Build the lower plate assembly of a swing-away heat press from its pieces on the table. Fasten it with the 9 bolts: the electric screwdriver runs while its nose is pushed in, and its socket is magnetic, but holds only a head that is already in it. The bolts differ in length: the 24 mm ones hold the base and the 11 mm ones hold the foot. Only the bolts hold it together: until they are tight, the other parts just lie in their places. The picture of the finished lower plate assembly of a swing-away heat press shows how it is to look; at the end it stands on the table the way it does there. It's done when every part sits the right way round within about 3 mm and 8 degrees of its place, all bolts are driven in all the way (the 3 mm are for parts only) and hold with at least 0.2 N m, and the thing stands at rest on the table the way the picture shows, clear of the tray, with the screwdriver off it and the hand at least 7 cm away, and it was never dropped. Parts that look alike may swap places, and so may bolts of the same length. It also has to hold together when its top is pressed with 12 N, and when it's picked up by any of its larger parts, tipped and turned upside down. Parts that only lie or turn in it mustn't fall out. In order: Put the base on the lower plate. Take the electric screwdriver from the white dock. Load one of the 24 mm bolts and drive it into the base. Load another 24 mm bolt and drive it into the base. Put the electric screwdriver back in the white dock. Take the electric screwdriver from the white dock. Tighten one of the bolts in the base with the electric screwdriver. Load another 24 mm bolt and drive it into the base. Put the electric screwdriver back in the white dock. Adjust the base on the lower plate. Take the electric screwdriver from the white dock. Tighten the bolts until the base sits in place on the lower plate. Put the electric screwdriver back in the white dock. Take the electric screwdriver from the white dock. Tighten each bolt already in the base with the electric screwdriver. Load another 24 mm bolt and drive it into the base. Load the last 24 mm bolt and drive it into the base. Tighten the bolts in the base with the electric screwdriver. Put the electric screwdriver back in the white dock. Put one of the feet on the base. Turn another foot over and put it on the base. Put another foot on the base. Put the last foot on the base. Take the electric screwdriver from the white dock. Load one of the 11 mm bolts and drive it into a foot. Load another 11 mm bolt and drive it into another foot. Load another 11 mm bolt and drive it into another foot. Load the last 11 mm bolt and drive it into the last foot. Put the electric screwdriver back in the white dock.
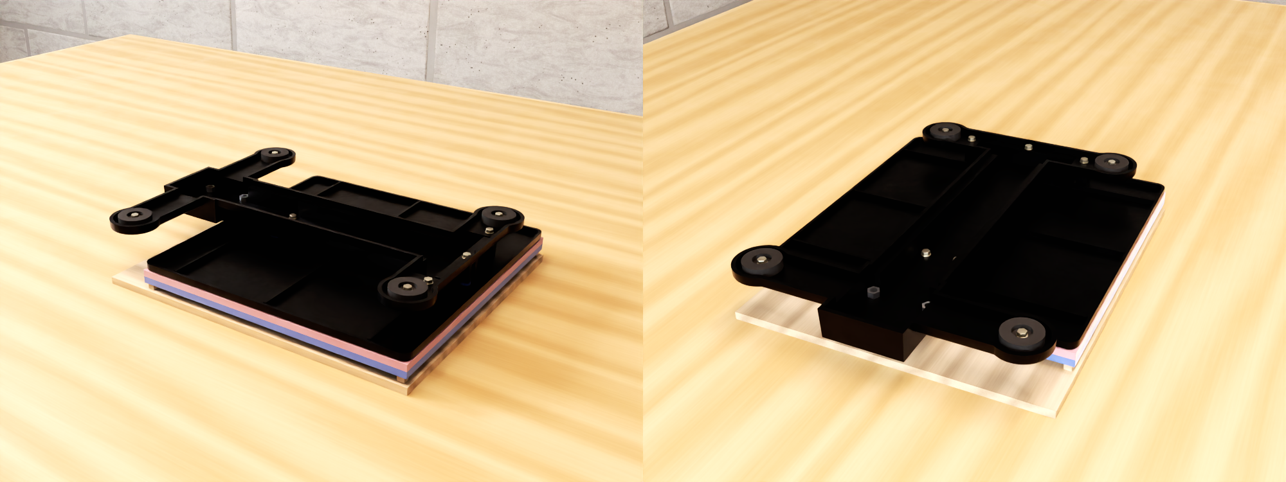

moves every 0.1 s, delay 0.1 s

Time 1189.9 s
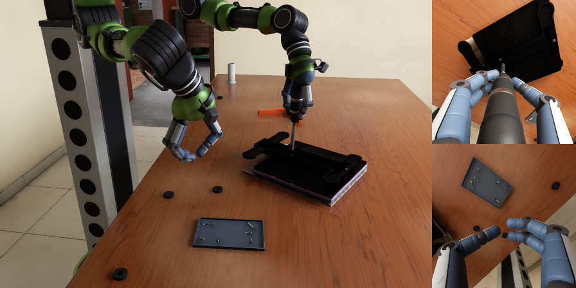C525 R485584416497600496417495444009t500486630i512513631m488513631e425526480 L550585481500600502532502405020t500519645i512483646m488480646e483519557

L495500499
hold
hold
hold
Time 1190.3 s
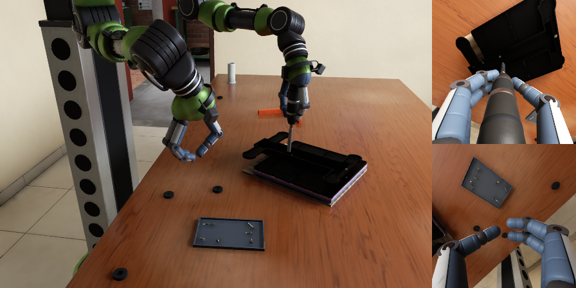C525 R485584416497600496417495444009t500486630i512513631m488513631e425526480 L549585481500600502532502405020t500519645i512483646m488480646e482519557

hold
hold
hold
hold
hold
hold
hold
hold
hold
hold
hold
hold
hold
hold
hold
hold
hold
hold
Li500523489
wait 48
L499500501
L499502501
L499504501
L499505501
L499505501
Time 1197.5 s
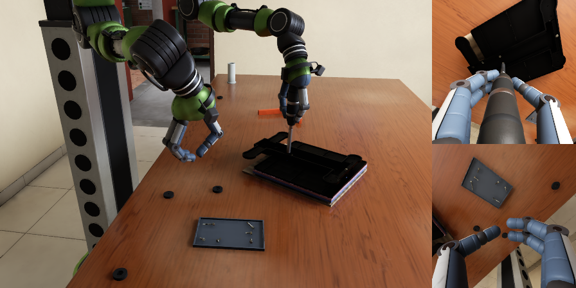C525 R485584416497600496417495444009t500486630i512513631m488513631e425526480 L549587481500600502532502405020t500519645i512483646m488480646e482519557

L499505501
L499505501
L499504502
L500503501
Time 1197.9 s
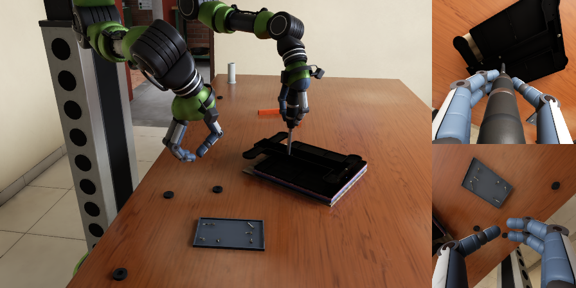C525 R485584416497600496417495444009t500486630i512513631m488513631e425526480 L549589481500600502532502405020t500519645i512483646m488480646e482519557

L500502501
L500502501
L499502501
L499502501
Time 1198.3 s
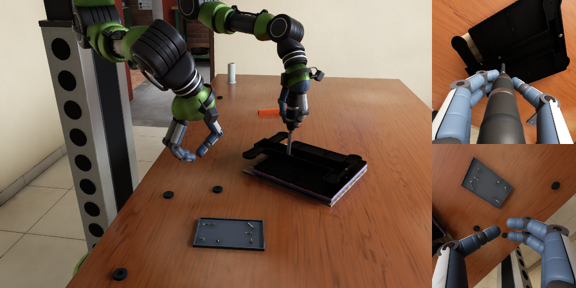C525 R485584416497600496417495444009t500486630i512513631m488513631e425526480 L549590481500600502532502405020t500519645i512483646m488480646e483519557

hold
L499498501
hold
L500497501
